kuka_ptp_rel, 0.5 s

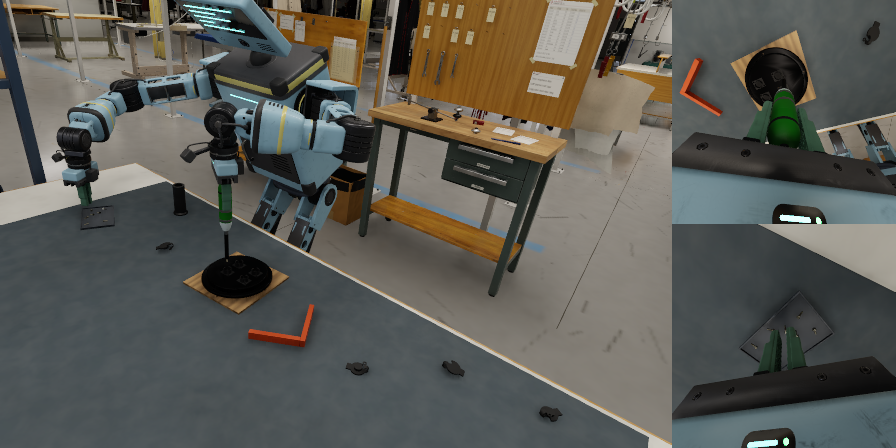R joints 103 41 -94 75 83 -77 93, 585 -299 814, 0 -1 -100, -84 -55 0, 9. L joints 119 55 -87 104 94 -95 20, 494 290 996, -1 0 -100, -51 -86 1, 33. Torso joints 424. Base. Camera 1107 1060 1466, -73 -50 -47, -61 79 10

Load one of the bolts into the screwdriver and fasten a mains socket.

R: GRIP(9.6)
L: PTP_REL {A1 -0.66, A2 0.03, A3 -0.18, A4 0.03, A5 -0.55, A6 0.60, A7 -0.06}
L: GRIP(0.1)
